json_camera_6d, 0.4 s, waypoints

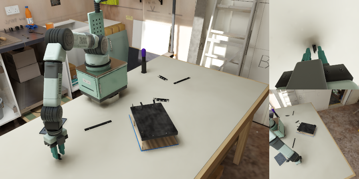R -358 302 1114, -1 90 44, -58 35 -73, 27. Camera 838, -3 -87 -50
{"arm": {"position": [-0.358, 0.302, 1.114], "rotation": [0.812, 0.268, -0.519, -0.584, 0.352, -0.731], "gripper": 0.027}}

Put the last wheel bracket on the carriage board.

{"arm": {"position": [-0.363, 0.306, 1.106], "rotation": [0.811, 0.264, -0.523, -0.585, 0.414, -0.698], "gripper": 0.030}}
